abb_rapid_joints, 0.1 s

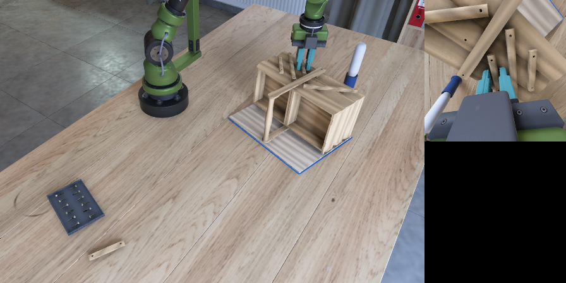R joints -45 24 -21 89 -14 80 59, 388 220 941, 0 0 -100, -86 -52 0, 20. Camera 708 -728 1533, -41 59 -69, 82 57 1
MoveAbsJ [-45.0,24.3,-20.6,89.1,-13.9,80.2,58.9], vmax, fine, tool0;
g_MoveTo 19.9;

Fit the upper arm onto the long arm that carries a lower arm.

MoveAbsJ [-45.0,24.0,-20.6,88.7,-14.3,81.0,58.7], vmax, fine, tool0;
g_MoveTo 26.9;
